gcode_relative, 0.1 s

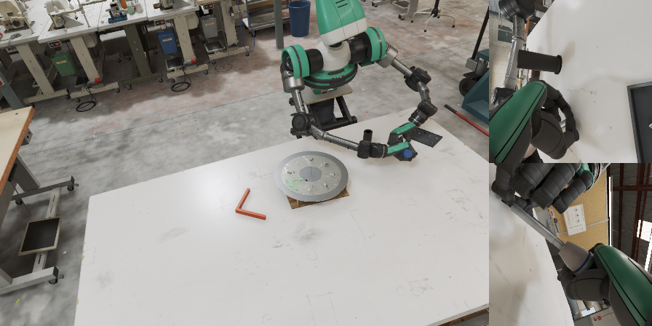R 687 91 44, 62 53 -58, -17 82 55, 0, tips 36 64 103, 20 36 70, 6 35 70, -9 31 66, -21 29 64. L 554 106 0, 47 -25 -84, 46 89 0, 0, tips 18 -41 106, 19 -51 107, 6 -44 67, -10 -42 59, -21 -41 54. Base. Camera 1562 -770 1064, -75 12 -66, 26 96 -13

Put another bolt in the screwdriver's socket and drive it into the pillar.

T1 G91 G1 X-0.6 Y0.6 Z-1.0
